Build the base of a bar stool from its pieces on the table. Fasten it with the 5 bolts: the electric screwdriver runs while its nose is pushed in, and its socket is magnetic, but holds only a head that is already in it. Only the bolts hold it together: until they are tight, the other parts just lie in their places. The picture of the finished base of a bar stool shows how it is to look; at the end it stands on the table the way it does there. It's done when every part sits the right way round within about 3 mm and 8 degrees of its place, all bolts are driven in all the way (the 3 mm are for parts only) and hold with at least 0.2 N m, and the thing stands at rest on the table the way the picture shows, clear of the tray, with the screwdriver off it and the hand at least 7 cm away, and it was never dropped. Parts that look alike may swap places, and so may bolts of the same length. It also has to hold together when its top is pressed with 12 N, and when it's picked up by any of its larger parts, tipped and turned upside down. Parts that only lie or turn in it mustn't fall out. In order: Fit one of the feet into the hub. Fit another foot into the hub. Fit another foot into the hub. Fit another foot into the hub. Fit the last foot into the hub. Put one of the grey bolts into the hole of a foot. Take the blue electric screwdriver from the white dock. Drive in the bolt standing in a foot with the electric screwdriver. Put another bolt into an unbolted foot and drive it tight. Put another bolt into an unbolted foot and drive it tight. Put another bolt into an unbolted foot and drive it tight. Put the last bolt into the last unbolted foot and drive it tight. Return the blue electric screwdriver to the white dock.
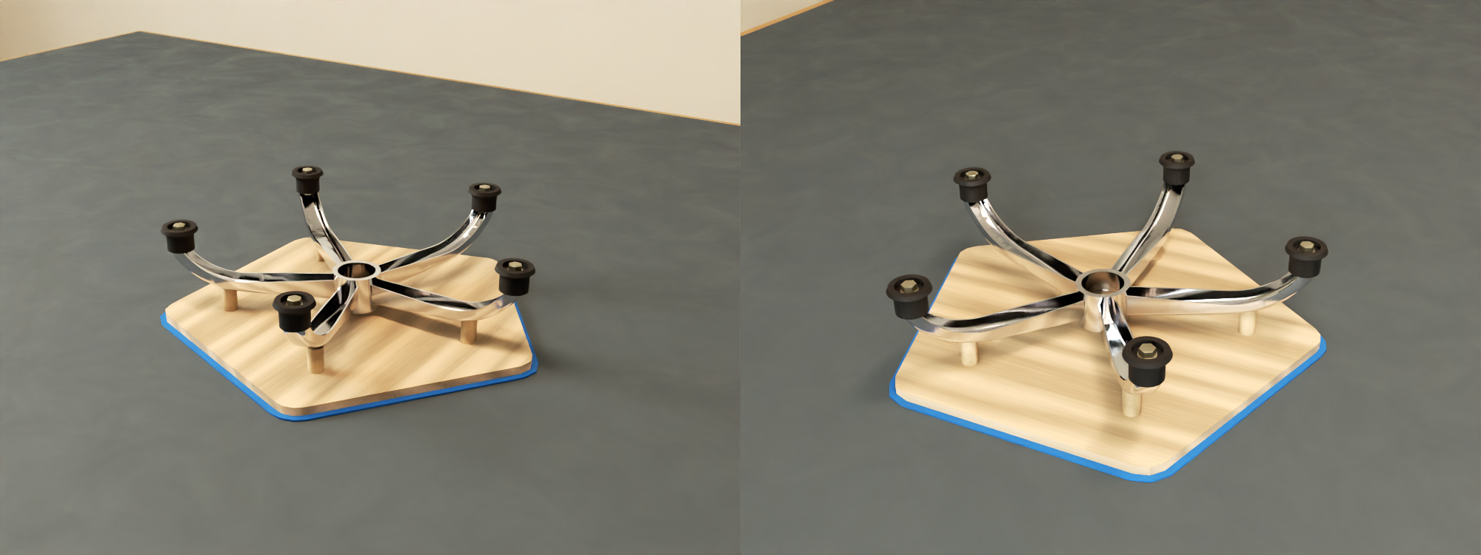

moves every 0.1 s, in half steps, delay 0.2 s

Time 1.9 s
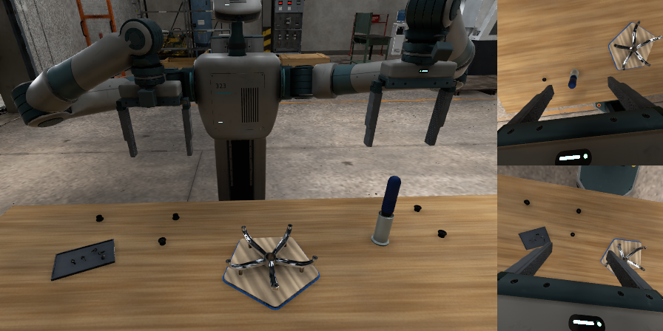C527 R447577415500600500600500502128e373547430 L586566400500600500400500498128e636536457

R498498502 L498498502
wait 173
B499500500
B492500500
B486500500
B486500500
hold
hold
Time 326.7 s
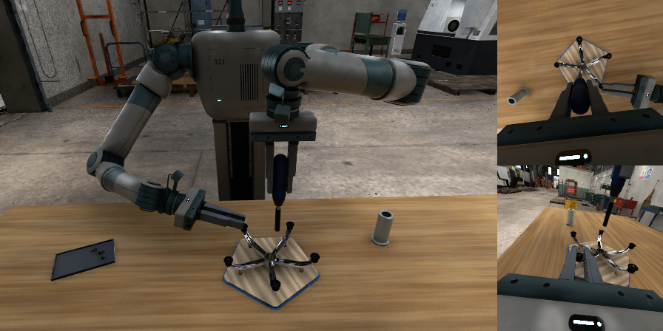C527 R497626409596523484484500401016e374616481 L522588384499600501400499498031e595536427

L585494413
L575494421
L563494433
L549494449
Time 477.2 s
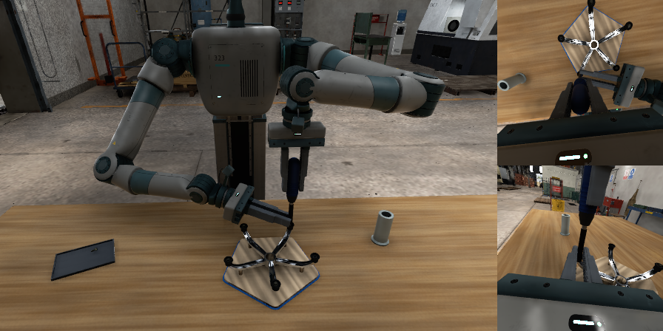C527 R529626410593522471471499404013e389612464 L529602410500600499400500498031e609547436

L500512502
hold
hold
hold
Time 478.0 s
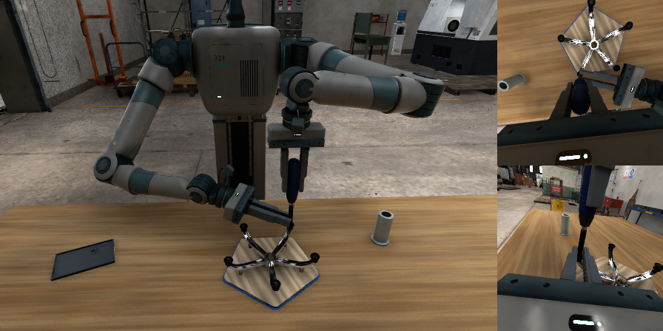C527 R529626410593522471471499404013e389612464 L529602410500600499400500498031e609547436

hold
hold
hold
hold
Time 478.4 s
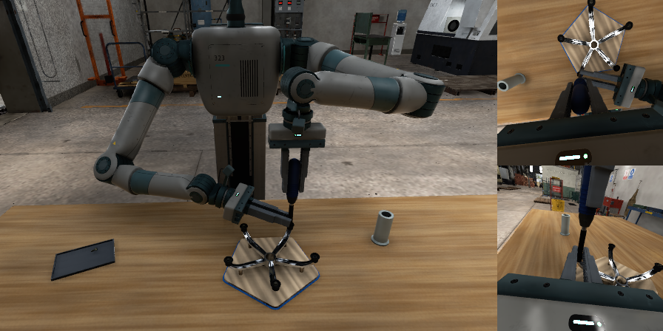C527 R529626410593522471471499404013e389612464 L529602410500600499400500498031e610547436

L500512502
hold
hold
hold
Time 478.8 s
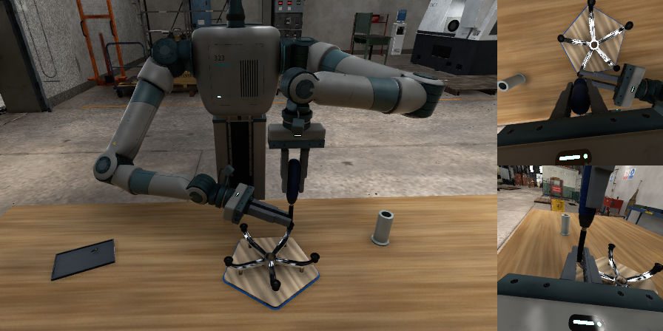C527 R529626410593522471471499404013e389612464 L529602410500600499400500498031e609547436

hold
L502512502
hold
hold
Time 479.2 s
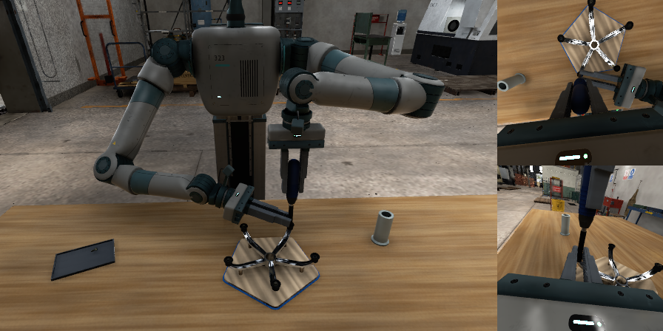C527 R529626410593522471471499404013e389612464 L529603410500600499400500497031e609548436

hold
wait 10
Le492548502
hold
hold
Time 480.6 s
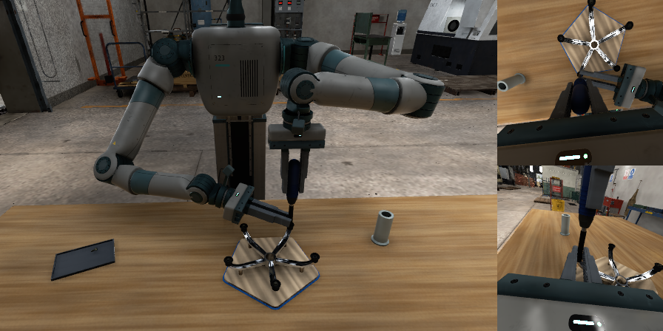C527 R529626410593522471471499404013e389613464 L529603410500600499400500498031e609549436

hold
hold
hold
hold
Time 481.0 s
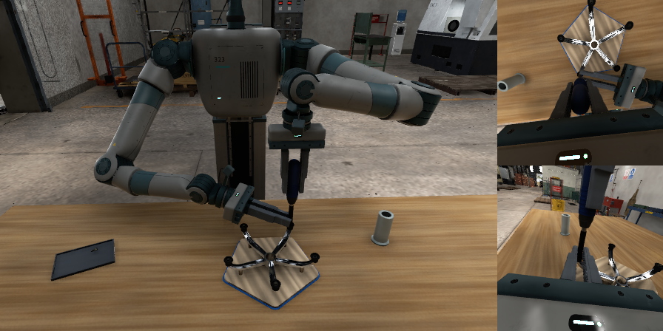C527 R529626410593522471471499404013e389614464 L529603410500600499400500498031e609553436

hold
hold
hold
hold
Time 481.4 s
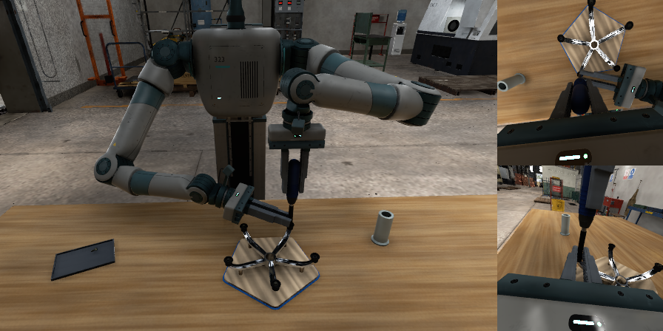C527 R529626410593522471471499404013e389614464 L529603410500600499400500498031e609553436

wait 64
L500510502
L502500502e502492500
L502490502e502478498
L502480502e506466498
R498518502 L504472502e506460496
R498510502e502500498 L506452500e506442496
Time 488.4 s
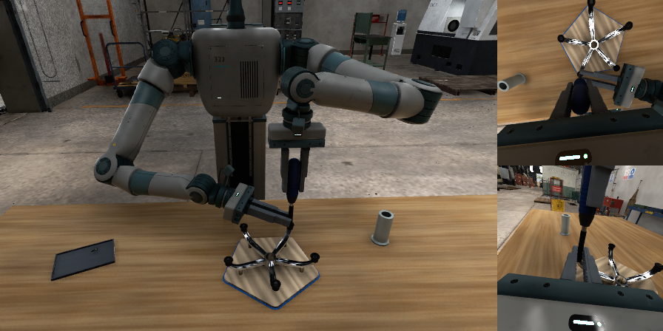C527 R529626410593522471471499404013e389613464 L529602410500600499400500498031e609550436

R496498502502500506504 L512436496e510426498
R492478502e498488498 L536434476
R484458504502500506513 L563444455
R454442501500500512500 L585460435
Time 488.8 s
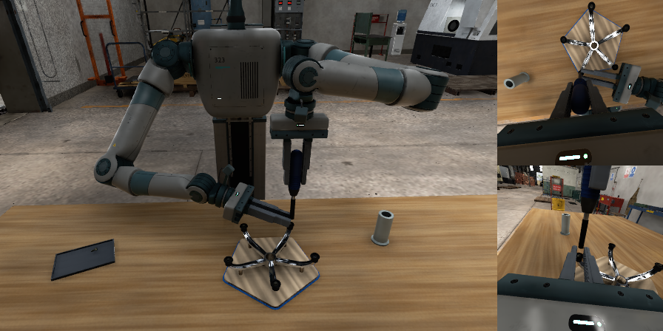C527 R529626410593524472471500404017e389614464 L532594409500600500400500498031e611540436

R420450501498498522500e430434477 L597478427
R388470497496496532500 L601486423
R372490494496494538500 L599488423
R364506494495492542500 L593488427
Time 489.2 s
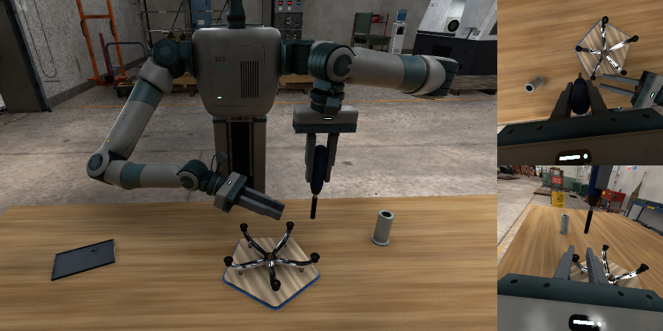C527 R519618410590533472472496404028e380606462 L547589397499600501400499498031e618536441

R360510494495490542500e404384485 L587490433
R356512494497488544500 L575492441
R354514492497488544500 L563494451
R356514494499488544500 L546494465
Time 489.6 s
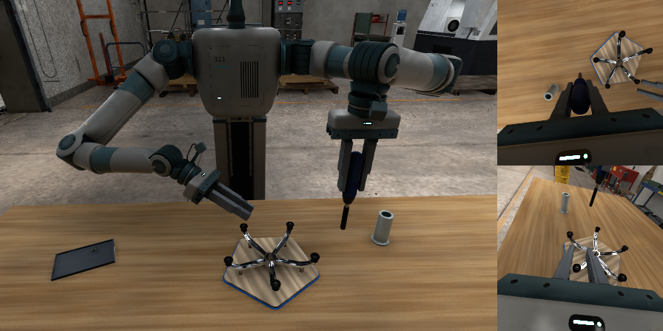C527 R493620408580555475479486403028e364588460 L563587384499600501400499498031e622535444

R358514496499488544500 L532496476
R358510496499486542500 L518496488
R354510496499486542500e452420515
R352512494501484542500
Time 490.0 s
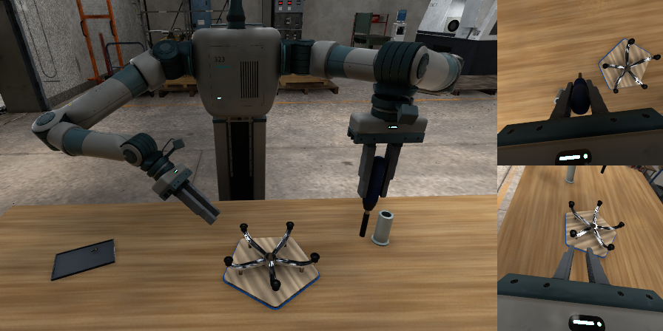C527 R470622407566573479490481402028e352573463 L568587380500600500400500498031e622535445

R352512494503484544500
R354510494503484542500
R356508496503484542500
R356508496503482542500
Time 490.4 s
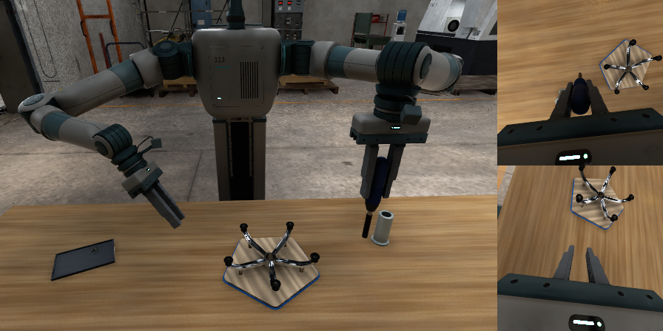C527 R449624406551585484501481402028e345562466 L568587380500600500400500498031e622535445

R358506496505482542500
R358508494507482542500
R360512494508482540500e492470502
R374518494508484536500
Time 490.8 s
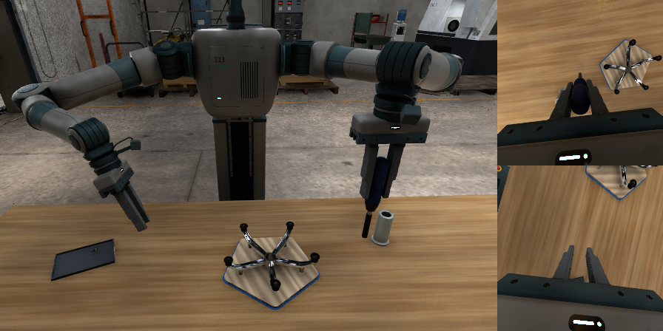C527 R425625405531595491515485402028e342556469 L568587380500600500400500498031e622535445

R392528497506486532500
R414536497506488528500
R430544497506490524500 L500496502
R444550497504492520500
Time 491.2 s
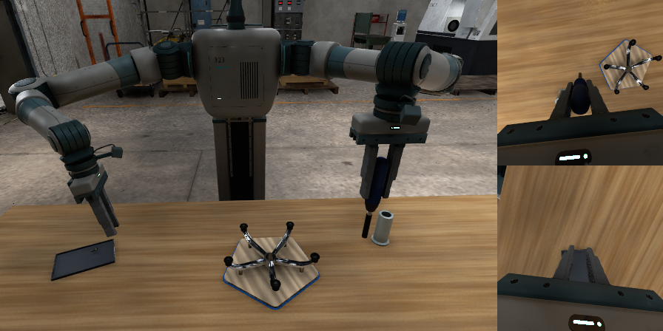C527 R404630404512599497526494404028e341553470 L568587380500600500400500498031e622535445

R454552499504492518500
R466546502502494514500
R474534502502496510500
R486520502
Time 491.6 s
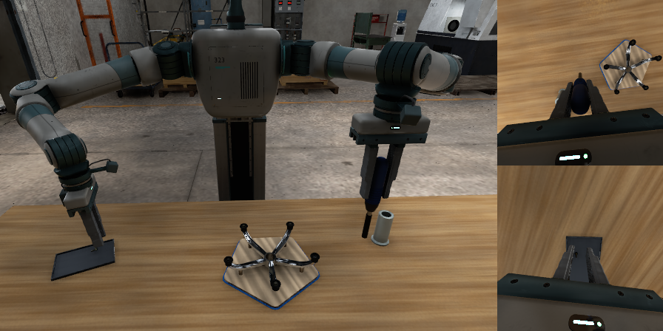C527 R397639403502600499531499405028e342555469 L568587380500600500400500498031e622535444

R492508502500498504500
hold
hold
hold
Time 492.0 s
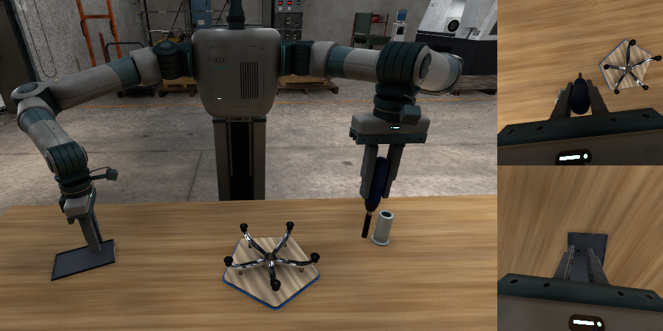C527 R395641403500600500532500405028e342556469 L568587380500600500400500498031e622535444

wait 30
R502498502500500500488
R502502504500494500500
R504506508500486500500
R504508510500478500500
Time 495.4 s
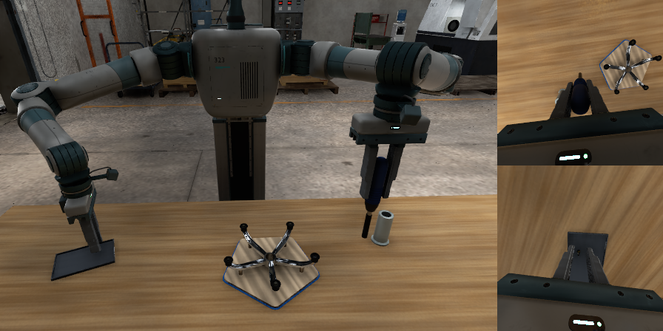C527 R396641403500600500532500405016e342556468 L568587380500600500400500498031e622535444

R502510510500482500500
R500510506
R500512504
R500512502
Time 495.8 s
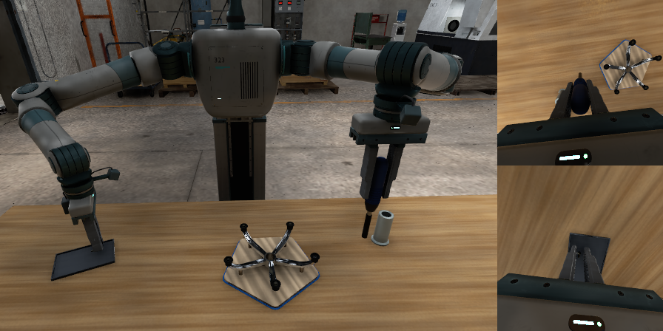C527 R396643404500600500542500409016e342557469 L568587380500600500400500498031e622535444

R500514502
R500512502
R500508502
R500498502
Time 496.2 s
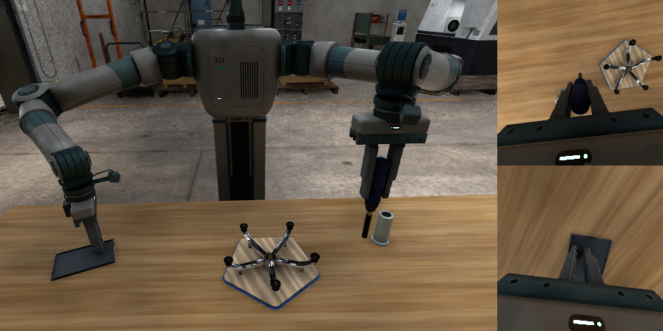C527 R396645404500600500542500409017e342558469 L568587380500600500400500498031e622535444

hold
hold
hold
hold
